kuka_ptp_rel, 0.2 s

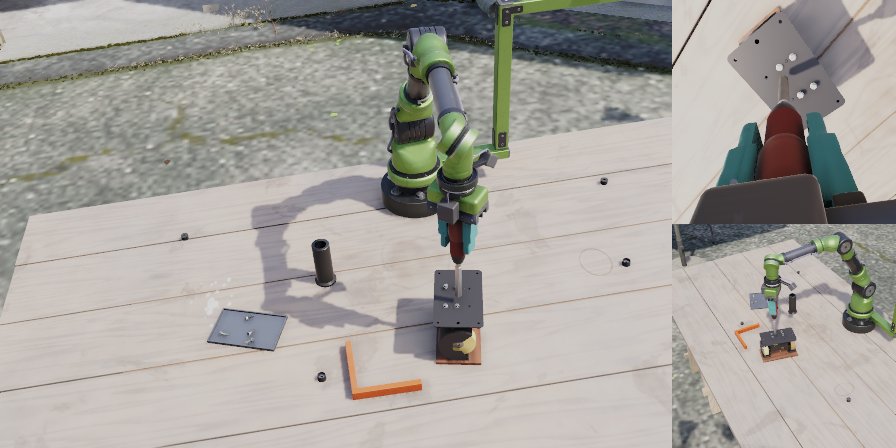R joints -5 25 -8 71 -28 100 7, 469 -5 258, 0 0 -100, -65 -76 0, 35. Camera 1516 -245 1210, -77 2 -64, 11 99 -11

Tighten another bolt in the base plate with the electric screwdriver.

PTP_REL {A1 -1.40, A2 -3.34, A3 0.27, A4 4.67, A5 0.28, A6 -1.83, A7 2.27}
GRIP(24.9)
